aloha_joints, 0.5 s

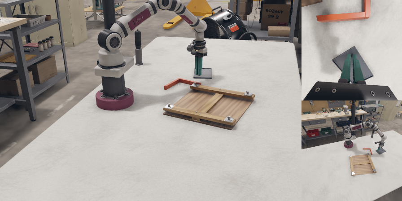R joints -53 59 70 -16 60 -24, 304 407 784, 0 0 -100, -88 48 0, 6. Camera 624 -1317 1419, -30 86 -41, 95 31 -4
[-0.929, 1.027, 1.225, -0.282, 1.042, -0.421, 0.08]

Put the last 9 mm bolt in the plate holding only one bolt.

[-0.930, 1.019, 1.222, -0.286, 1.055, -0.899, 0.00]
